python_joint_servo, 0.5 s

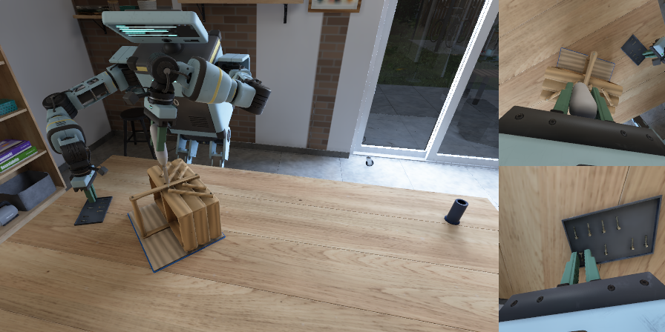R joints 96 39 -91 89 -105 77 120, 530 -223 781, 0 0 -100, 93 37 0, 12. L joints 117 30 -66 80 85 -100 9, 604 165 1105, 19 -16 -97, -65 -76 0, 33. Torso joints 422. Base. Camera 1211 565 1468, -82 -18 -54, -21 98 0
right.servo_j([1.675, 0.682, -1.581, 1.551, -1.829, 1.350, 2.092])
right.gripper.move(0.012)
left.servo_j([2.044, 0.519, -1.153, 1.395, 1.482, -1.750, 0.151])
left.gripper.move(0.033)
torso.move(0.422)
base.move(0.000, 0.000, 0.000)

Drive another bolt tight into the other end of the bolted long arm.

right.servo_j([1.675, 0.661, -1.578, 1.515, -1.826, 1.349, 2.078])
left.servo_j([2.046, 0.520, -1.153, 1.397, 1.482, -1.750, 0.152])
left.gripper.move(0.000)
